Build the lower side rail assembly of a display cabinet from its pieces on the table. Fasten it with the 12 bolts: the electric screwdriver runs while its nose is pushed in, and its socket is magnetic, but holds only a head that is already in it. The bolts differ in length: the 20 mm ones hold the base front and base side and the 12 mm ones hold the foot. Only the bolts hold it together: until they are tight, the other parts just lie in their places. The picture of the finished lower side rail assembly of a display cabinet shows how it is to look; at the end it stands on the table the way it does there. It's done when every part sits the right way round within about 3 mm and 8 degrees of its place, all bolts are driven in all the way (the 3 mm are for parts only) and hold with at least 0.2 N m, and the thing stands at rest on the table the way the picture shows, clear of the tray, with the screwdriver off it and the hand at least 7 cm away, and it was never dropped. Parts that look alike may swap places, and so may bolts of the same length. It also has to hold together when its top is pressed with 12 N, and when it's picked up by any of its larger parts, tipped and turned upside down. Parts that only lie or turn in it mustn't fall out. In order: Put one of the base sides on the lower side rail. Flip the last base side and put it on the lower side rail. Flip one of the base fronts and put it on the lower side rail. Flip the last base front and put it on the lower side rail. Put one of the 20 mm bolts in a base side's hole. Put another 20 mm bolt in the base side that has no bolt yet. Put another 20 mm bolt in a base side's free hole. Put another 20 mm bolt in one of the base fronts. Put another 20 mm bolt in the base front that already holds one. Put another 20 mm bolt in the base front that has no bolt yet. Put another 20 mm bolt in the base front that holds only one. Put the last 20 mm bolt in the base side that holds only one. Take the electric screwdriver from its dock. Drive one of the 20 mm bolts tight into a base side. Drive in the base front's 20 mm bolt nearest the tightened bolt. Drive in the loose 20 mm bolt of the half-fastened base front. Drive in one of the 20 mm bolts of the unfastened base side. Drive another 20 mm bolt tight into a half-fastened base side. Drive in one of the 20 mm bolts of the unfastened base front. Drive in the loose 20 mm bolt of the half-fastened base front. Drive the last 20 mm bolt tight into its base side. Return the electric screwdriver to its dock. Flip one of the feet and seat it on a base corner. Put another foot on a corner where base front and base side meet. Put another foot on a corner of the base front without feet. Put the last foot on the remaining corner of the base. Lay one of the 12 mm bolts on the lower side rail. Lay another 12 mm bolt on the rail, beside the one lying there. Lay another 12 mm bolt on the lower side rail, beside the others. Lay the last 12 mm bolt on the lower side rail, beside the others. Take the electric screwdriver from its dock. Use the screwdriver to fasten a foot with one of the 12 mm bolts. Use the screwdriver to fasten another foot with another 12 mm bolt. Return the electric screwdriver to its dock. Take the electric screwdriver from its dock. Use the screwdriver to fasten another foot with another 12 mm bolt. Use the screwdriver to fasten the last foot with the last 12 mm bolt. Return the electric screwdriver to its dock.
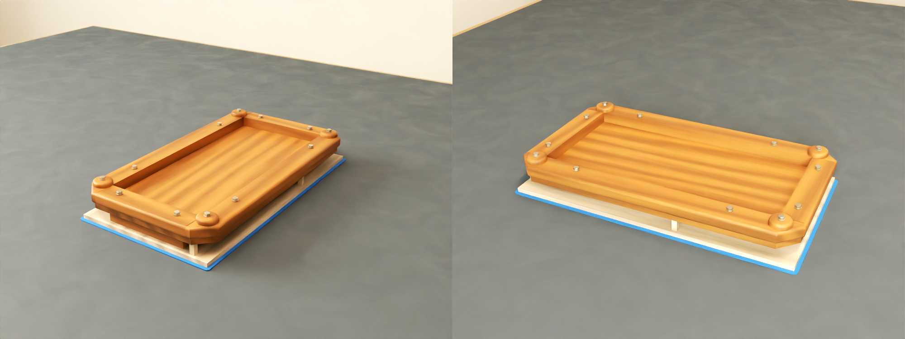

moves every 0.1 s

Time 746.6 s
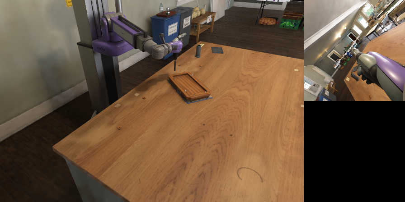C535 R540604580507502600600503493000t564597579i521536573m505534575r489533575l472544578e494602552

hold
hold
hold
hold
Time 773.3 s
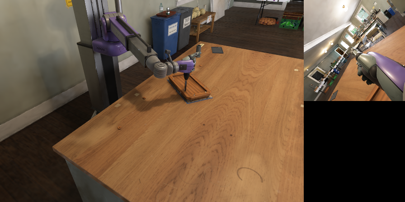C535 R557610521541502591591503459000t565596579i521534571m505533573r489532574l472543577e499608509

hold
hold
R499502501
hold
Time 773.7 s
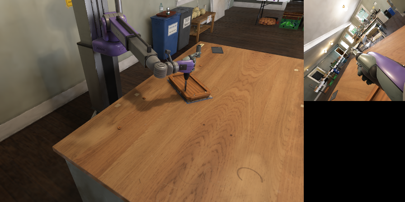C535 R556610522541502591591503459000t565596579i521534571m505533573r489532574l472543577e499608509

hold
hold
R500502500
hold
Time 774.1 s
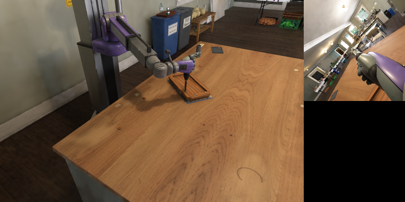C535 R556610521541502591591503459000t565596579i521534571m505533573r489532574l472543577e499608509

hold
R500502501
hold
hold
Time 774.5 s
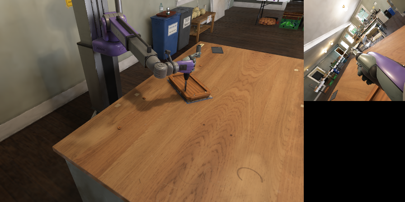C535 R557610522541502591591503459000t565596579i521534571m505533573r489532574l472543577e499608509

hold
R500502501
R499502502
hold
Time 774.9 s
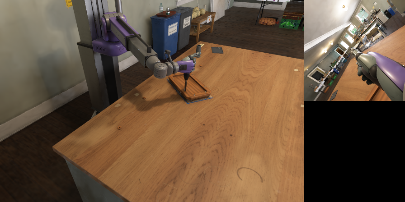C535 R556611522541502591591503459000t565596579i521534571m505533573r489532574l472543577e499608509

hold
hold
R500502501
hold
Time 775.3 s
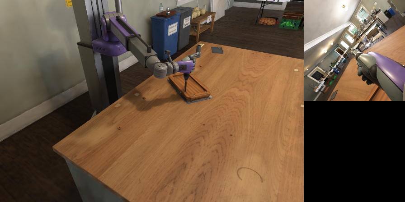C535 R556611522541502591591503459000t565596579i521534571m505533573r489532574l472543577e499608509

hold
R500502501
hold
hold
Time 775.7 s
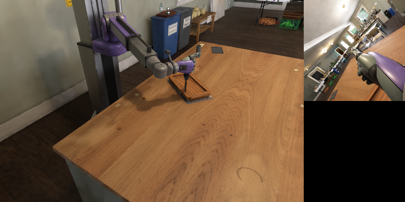C535 R556611522541502591591503459000t565596579i521534571m505533573r489532574l472543577e499609509

hold
hold
R500502501
hold
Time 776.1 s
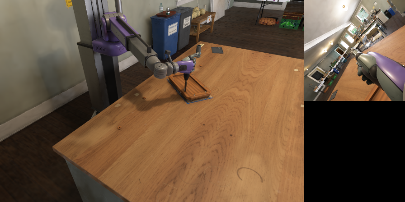C535 R557611522541502591591503459000t565596579i521534571m505533573r489532574l472543577e499609509

hold
R499502501
hold
hold
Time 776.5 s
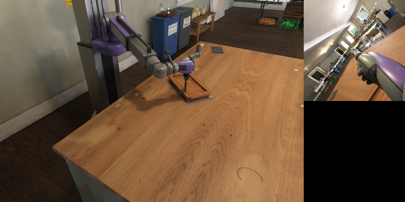C535 R556611522541503591591503459000t565596579i521534571m505533573r489532574l472543577e499609510

R500502501
hold
hold
hold
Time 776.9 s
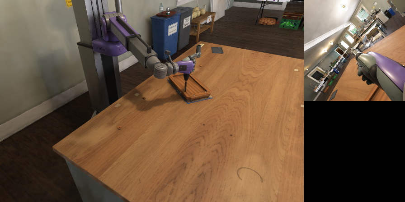C535 R556611522541503591591502459000t565596579i521534571m505533573r489532574l472543577e499609510

R500502500
hold
hold
hold
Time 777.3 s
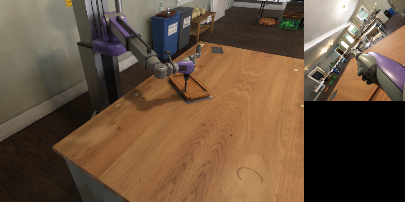C535 R557612522541502591591503459000t565596579i521534571m505533573r489532574l472543577e499609509

R499502501
hold
R500502501
hold
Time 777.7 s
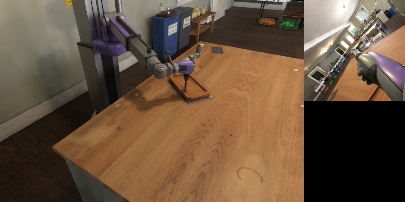C535 R556612522540502592592502460000t565596579i521533570m505532573r489531573l472542577e499609509

Ri500500495m500500494r500500495
Rl500499498
R499502501
hold
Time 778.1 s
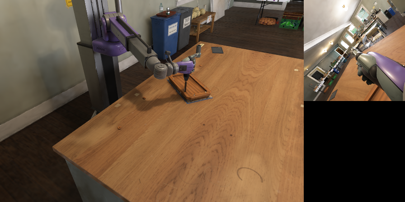C535 R556612522540503591591502460000t565596579i522534570m505532573r489531573l472542577e499609509

hold
hold
R500502501
hold
hold
hold
R500502500
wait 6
R499503501
hold
R500502501
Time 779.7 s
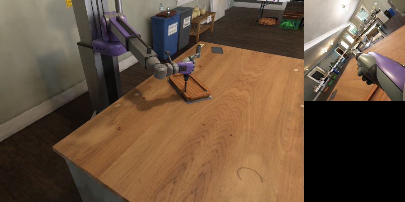C535 R556612522541503591591502459000t565596579i522533570m505532573r489531573l472542577e499610510

hold
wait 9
R500496500
R500489500
R506484495
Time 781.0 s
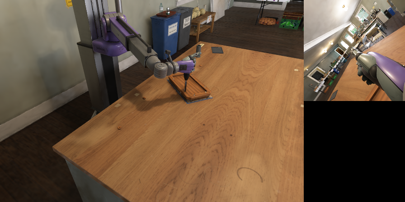C535 R557610522541502591591503459000t565596579i521533570m505532573r489531573l472542577e499608509

R515481488
R523485481
R526492478500501501500
R521500482
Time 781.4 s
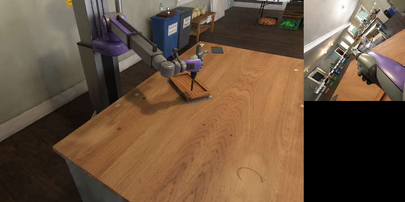C535 R566605514541501591591504459000t565596579i521533570m505532573r489531573l472542577e507604502

R513505490
R506505496
hold
hold
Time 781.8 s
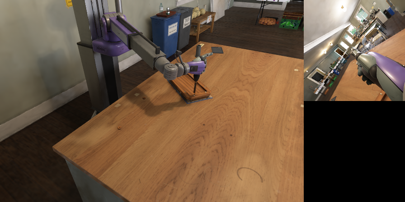C535 R569607512541501591591504459000t565596579i521533570m505532573r489531573l472542577e510606499

hold
hold
R499499500499500500500
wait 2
R499498501
R499499501498500500500
R498500501495500500500
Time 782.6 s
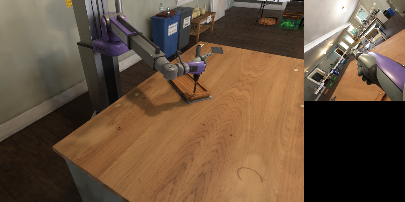C535 R569607512541501591591503459000t565596579i521533570m505532573r489531573l472542577e510606499

R498501501495500500500
hold
hold
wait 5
R499500501
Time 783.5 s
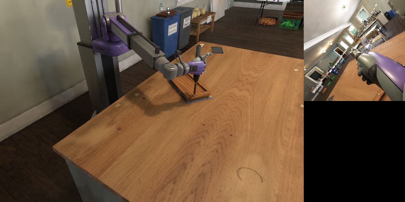C535 R569608512541505591591501459000t565596579i521533570m505532573r489531573l472542577e510606500

R499502501
R499504501
R499504500
R499505500
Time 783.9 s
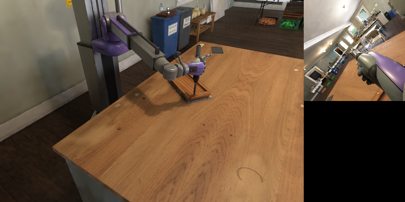C535 R568610512541506591591501459000t565596579i521533570m505532573r489531573l472542577e510607500

hold
R500503501500500500500
hold
hold
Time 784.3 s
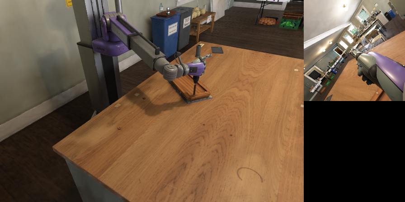C535 R569611512541506591591501459000t565596579i522533570m505532573r489531573l472542577e510607500

hold
R499501500
hold
R499502499
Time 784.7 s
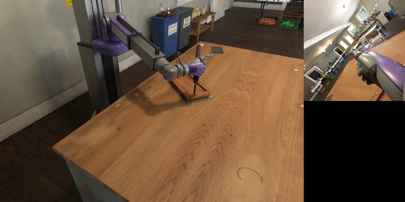C535 R568611512541506591591501459000t565596579i522533570m505532573r489531573l472542577e510607500

hold
R499501500
hold
hold
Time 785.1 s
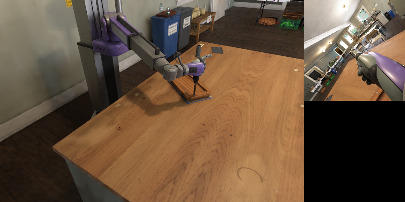C535 R568611512541506591591501459000t565596579i522533570m505532573r489531573l472542577e510608500

R500502500
R500502501
hold
R499501501
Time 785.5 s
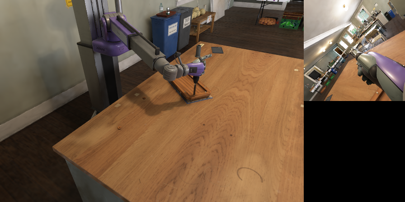C535 R569611513541506591591501459000t565596579i522533570m505532573r489531573l472542577e510608500

hold
hold
R500501501
hold
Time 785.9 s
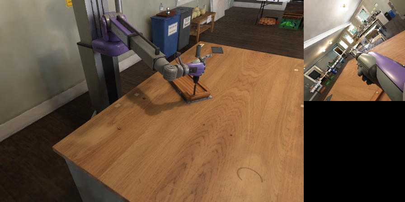C535 R569611513541507591591501459000t565596579i522533570m505532573r489531573l472542577e510608500

hold
R499501501
hold
hold
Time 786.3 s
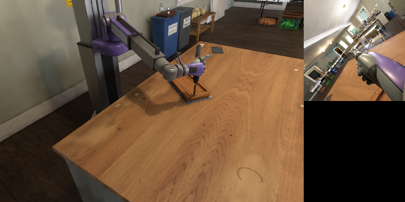C535 R569611513541507591591501459000t565596579i522533570m505532573r489531573l472542577e510608500

R499502500
hold
R499501500
hold
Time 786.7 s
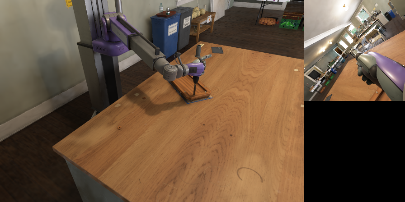C535 R569612513541507591591501459000t565596579i522533570m505532573r489531573l472542577e510608500

hold
R500501500
hold
hold
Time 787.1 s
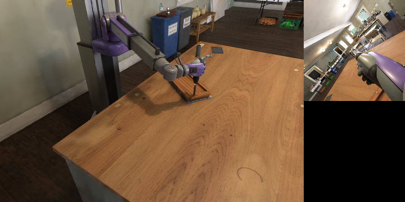C535 R569612513541507591591501459000t565596579i522533570m505532573r489531573l472542577e510608500

R499502501
hold
R499501500
hold
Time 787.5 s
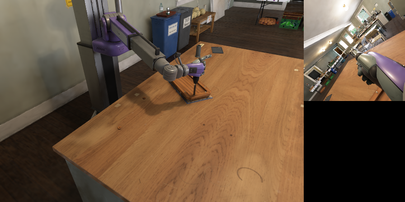C535 R569612513541507591591501459000t565596579i522533570m505532573r489531573l472542577e510608500

hold
hold
R499502501
hold
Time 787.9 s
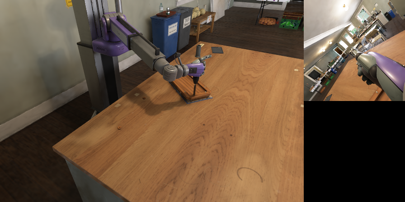C535 R568612513541507591591501459000t565596579i522533570m505532573r489531573l472542577e510608500

R500501500
hold
hold
R499501501
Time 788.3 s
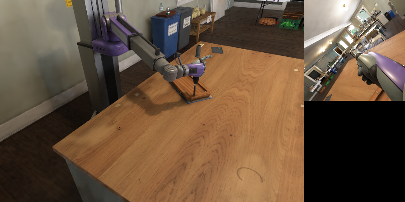C535 R569612513541507591591501459000t565596579i522533570m505532573r489531573l472542577e510608500

R499502501
hold
R499501500
hold
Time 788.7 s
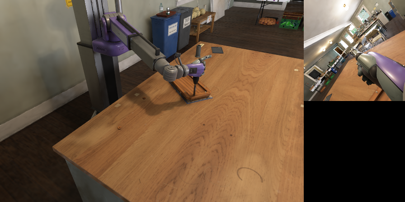C535 R569612513540507591591501459000t565596579i522533570m505531572r489531573l472542577e510609500

Ri500500495m500501494r500500495
hold
R500502500m500500493
hold
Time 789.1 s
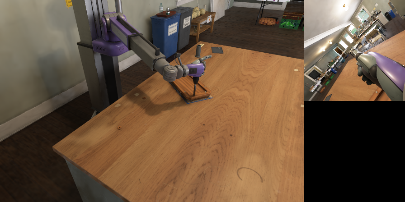C535 R569613513541507591591501459000t565596579i522533570m505532572r489531573l472542577e510609500

hold
R499501501
hold
hold
hold
hold
R499502500
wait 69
